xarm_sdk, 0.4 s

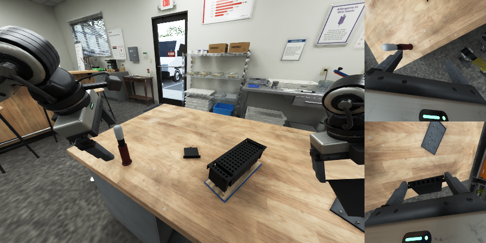R 423 -320 229, -2 -43 -90, -6 -90 43, 93. L 347 281 290, 42 0 -91, -78 -51 -36, 108. Base. Camera 129 22 476, 87 22 -45, 24 -97 0
right.set_servo_cartesian([423.1, -319.8, 228.7, 154.5, -0.6, -3.7])
right.set_gripper_position(719)
left.set_servo_cartesian([346.8, 280.5, 290.1, -158.3, -12.4, -61.6])
left.set_gripper_position(835)
base.move(0.0, 0.0, 0.0)

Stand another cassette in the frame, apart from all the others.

right.set_servo_cartesian([452.9, -221.0, 233.7, 152.8, -11.5, -8.0])
right.set_gripper_position(618)
left.set_servo_cartesian([346.8, 280.5, 289.7, -158.4, -12.5, -61.6])
base.move(0.0, -0.1, 0.0)
